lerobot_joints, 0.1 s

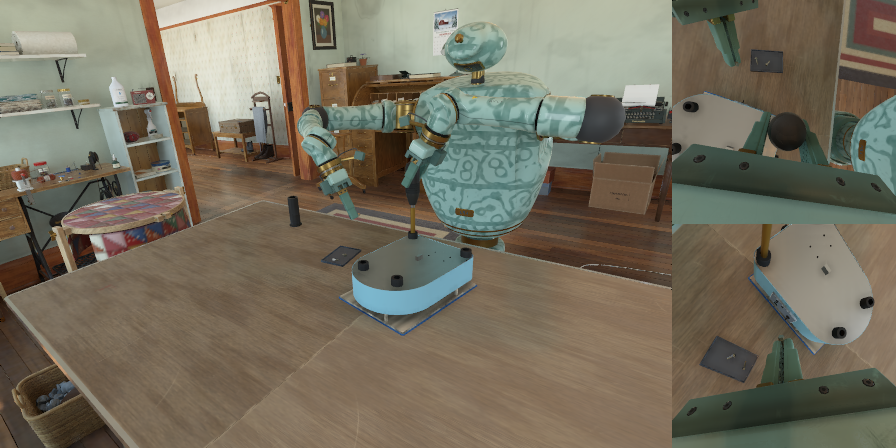R joints 107 48 -100 98 135 -77 103, 524 -163 171, -3 45 -89, 62 71 33, 3. L joints 108 23 -86 112 123 -78 17, 413 -47 251, -3 -48 -88, -100 7 -1, 37. Torso joints 252. Base. Camera 1301 439 535, -71 -61 -37, -63 78 -8
{"right_j1.pos": 107.4, "right_j2.pos": 48.0, "right_j3.pos": -100.4, "right_j4.pos": 97.7, "right_j5.pos": 135.2, "right_j6.pos": -77.3, "right_j7.pos": 103.3, "right_grip.pos": 3, "left_j1.pos": 108.5, "left_j2.pos": 23.3, "left_j3.pos": -85.5, "left_j4.pos": 112.2, "left_j5.pos": 122.6, "left_j6.pos": -77.7, "left_j7.pos": 16.9, "left_grip.pos": 34, "t1.pos": 251.7, "forward.pos": 0.0, "left.pos": 0.0, "turn_left.pos": 0.0}

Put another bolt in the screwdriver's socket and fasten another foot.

{"right_j1.pos": 109.0, "right_j2.pos": 47.9, "right_j3.pos": -100.6, "right_j4.pos": 98.1, "right_j5.pos": 135.2, "right_j6.pos": -74.0, "right_j7.pos": 111.6, "right_grip.pos": 0, "left_j1.pos": 108.0, "left_j2.pos": 23.2, "left_j3.pos": -85.9, "left_j4.pos": 112.2, "left_j5.pos": 122.0, "left_j6.pos": -77.5, "left_j7.pos": 16.8, "left_grip.pos": 25, "t1.pos": 251.4, "forward.pos": 0.0, "left.pos": 0.0, "turn_left.pos": 0.0}
